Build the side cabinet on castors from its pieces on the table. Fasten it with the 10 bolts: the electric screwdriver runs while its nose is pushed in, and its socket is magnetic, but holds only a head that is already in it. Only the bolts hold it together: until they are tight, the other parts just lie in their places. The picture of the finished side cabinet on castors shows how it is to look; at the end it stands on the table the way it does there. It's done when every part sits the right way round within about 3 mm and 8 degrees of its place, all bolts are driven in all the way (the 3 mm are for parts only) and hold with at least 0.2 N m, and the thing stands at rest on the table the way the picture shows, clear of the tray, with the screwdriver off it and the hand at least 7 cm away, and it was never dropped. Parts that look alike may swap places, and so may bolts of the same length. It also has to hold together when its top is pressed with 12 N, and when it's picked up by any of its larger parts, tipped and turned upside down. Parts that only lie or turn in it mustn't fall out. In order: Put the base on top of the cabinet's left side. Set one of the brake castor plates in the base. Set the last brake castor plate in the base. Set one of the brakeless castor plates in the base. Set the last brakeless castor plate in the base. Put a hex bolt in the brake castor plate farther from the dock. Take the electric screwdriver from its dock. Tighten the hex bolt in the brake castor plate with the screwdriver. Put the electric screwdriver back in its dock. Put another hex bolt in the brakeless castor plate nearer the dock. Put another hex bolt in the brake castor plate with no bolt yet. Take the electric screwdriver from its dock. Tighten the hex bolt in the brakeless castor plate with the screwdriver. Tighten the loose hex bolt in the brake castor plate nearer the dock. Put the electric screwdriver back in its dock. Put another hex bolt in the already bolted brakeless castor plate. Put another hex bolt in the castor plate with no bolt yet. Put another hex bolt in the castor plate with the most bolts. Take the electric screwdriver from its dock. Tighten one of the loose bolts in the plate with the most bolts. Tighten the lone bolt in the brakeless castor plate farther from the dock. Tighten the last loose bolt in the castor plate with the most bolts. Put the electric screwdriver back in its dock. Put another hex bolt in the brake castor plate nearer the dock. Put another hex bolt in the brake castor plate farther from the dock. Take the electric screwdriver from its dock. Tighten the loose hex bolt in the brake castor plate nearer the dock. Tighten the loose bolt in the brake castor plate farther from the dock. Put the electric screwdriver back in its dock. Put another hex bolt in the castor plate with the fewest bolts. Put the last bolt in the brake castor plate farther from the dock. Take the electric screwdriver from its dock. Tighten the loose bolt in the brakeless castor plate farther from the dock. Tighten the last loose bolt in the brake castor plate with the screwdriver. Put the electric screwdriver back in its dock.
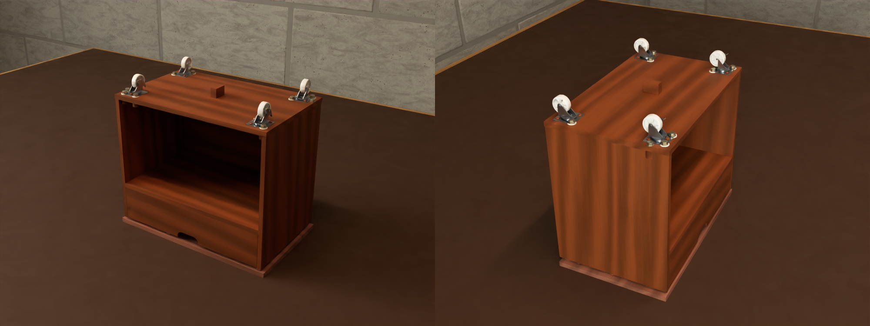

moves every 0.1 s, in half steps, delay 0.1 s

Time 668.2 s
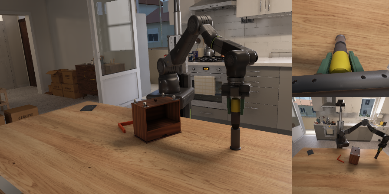C512 R590581503500600500589500454037e571482584

R498498503500500500490
R498498503500500500490
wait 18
R498492503
R498474503
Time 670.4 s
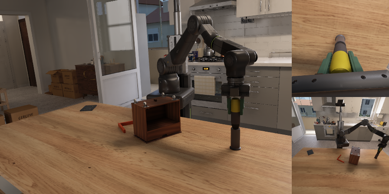C512 R590581503501600500589499454037e571482584

R499448502
R500420503
R500404503
R500394503
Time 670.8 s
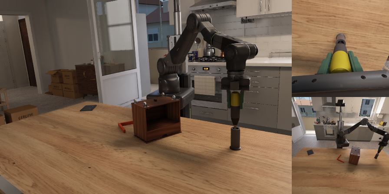C512 R590572504500600500589500454037e570478586

R498394506500494500500
R488398519500484500500
R474406533500478500500
R458416551500476500500
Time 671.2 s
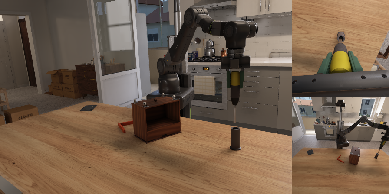C512 R589550505500600500591500459037e567471592

R448428561500474500500
R443442570500474500500
R441452573500474500500
R437460578500474500500
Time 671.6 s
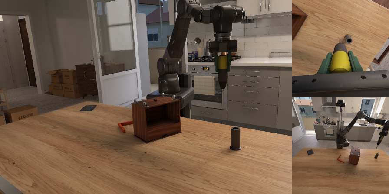C512 R578535517500600500597500478037e559457605

R434466578501476498500
R436470579503476500500
R436474579502474501500
R436478579500474500500
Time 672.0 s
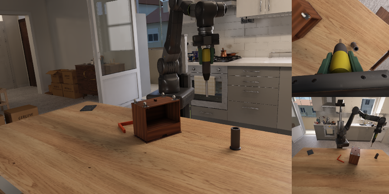C512 R564528534500600500600500497037e550445621

R433480580500474500500
R430482580502474501500
R433484580502474501500
R433488580500476500500
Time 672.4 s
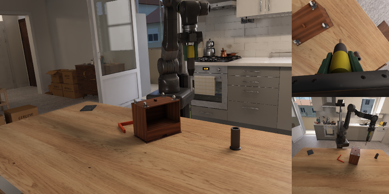C512 R549524551500600500599500517037e542438638

R432492581500476500500
R432496581500474500500
R433500577500474500500
R439506569502478501500
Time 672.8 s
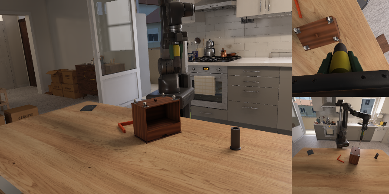C512 R535523568500600500593500536037e536435655

R451510560502480501500
R462516546503484500500
R473520532501488498500
R484520518500494500500
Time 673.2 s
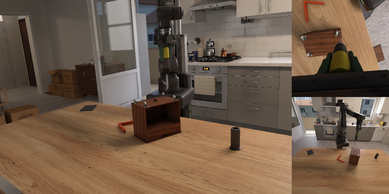C512 R523526581500600500587500550037e535434666

R493516509
hold
hold
hold
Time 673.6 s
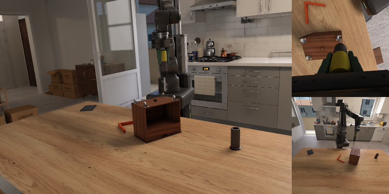C512 R521529584500600500585500552037e535434667

R502498501
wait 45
R498498503
R497498508
R495498509
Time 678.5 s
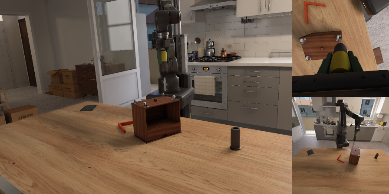C512 R521530584500600500586500552037e535434667

R497500510
R498500509
R497502508
R496504505
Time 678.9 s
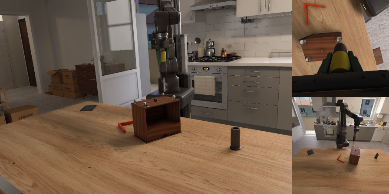C512 R521530586500600500586500552037e534434668

R499506502
R500506500
R499506502
R499506502
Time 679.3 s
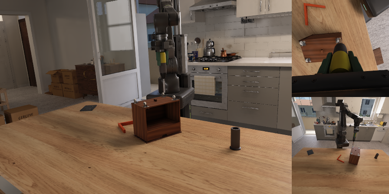C512 R520532586500600500586500552037e535434668

R499506502
R500504500
R500502500
R499502502
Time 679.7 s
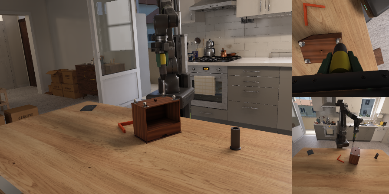C512 R520534586500600500586500552037e535434667

hold
R499500502
hold
R502498501
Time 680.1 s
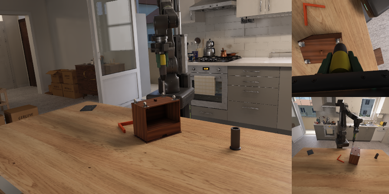C512 R520535586500600500586500552037e535434666

R502498501
hold
hold
R499500502
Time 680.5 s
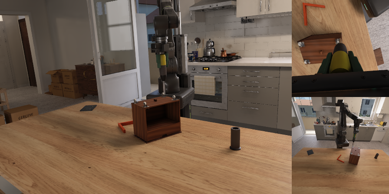C512 R520535586500600500586500552037e535434666

hold
hold
R500498500
R500498500
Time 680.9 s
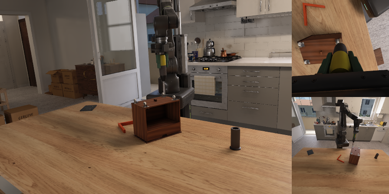C512 R520535586500600500586500552037e535434666

R502500501
hold
R502500501
hold
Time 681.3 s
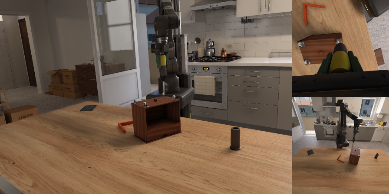C512 R520535586499600500586500552037e535434666

hold
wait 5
R500502500
R500504500
R500504500
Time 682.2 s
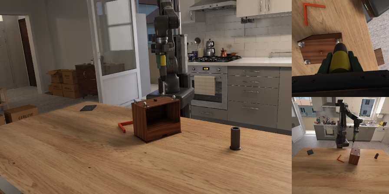C512 R520536586500600500586500552037e535434666

hold
R499504502
R497504500
hold
